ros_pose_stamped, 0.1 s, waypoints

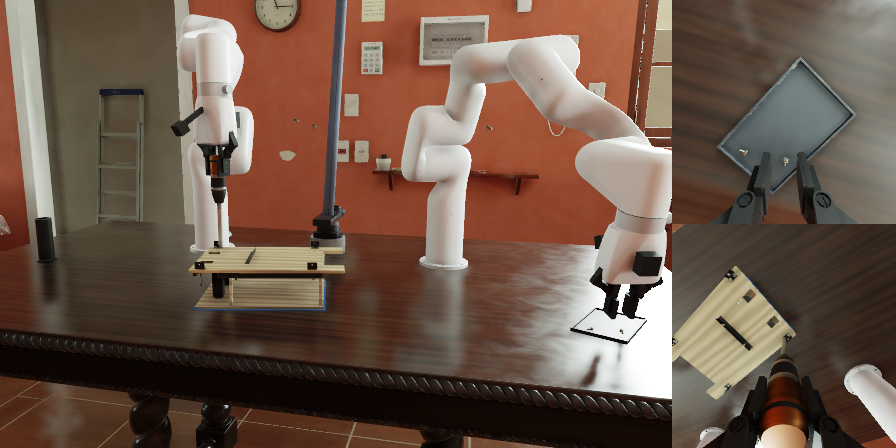R 349 -170 274, 1 1 -100, -47 -88 -1, 34. L 463 658 55, -17 -5 -99, -28 96 0, 26. Camera 1505 368 386, -96 -22 -19, -22 97 1
right_pose: {position: {x: 0.3493, y: -0.1700, z: 0.2743}, orientation: {x: -0.971, y: 0.241, z: -0.004, w: 0.006}}
right_gripper: {position: 0.0339}
left_pose: {position: {x: 0.4628, y: 0.6578, z: 0.0554}, orientation: {x: 0.140, y: -0.986, z: 0.012, w: 0.085}}
left_gripper: {position: 0.0260}

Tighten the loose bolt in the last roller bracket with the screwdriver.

right_pose: {position: {x: 0.3493, y: -0.1700, z: 0.2741}, orientation: {x: -0.971, y: 0.241, z: -0.005, w: 0.006}}
right_gripper: {position: 0.0238}
left_pose: {position: {x: 0.4625, y: 0.6577, z: 0.0553}, orientation: {x: 0.139, y: -0.986, z: 0.014, w: 0.086}}
